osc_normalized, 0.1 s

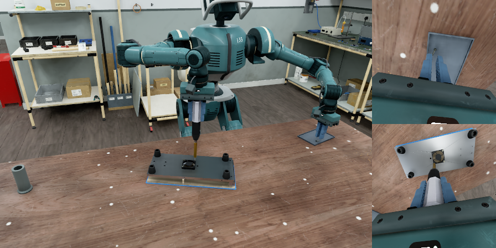R 485 -266 233, 0 0 -100, -35 -94 0, 29. L 432 351 34, 0 -1 -100, -99 -14 0, 11. Base. Camera 1293 -551 656, -85 26 -47, 29 96 1

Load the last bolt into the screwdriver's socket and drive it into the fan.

[0.001, 0.001, -0.012, 0.000, 0.000, 0.000, 1.00, 0.000, 0.000, 0.000, 0.000, 0.000, 0.000, 0.81, 0.000, 0.000, 0.000]
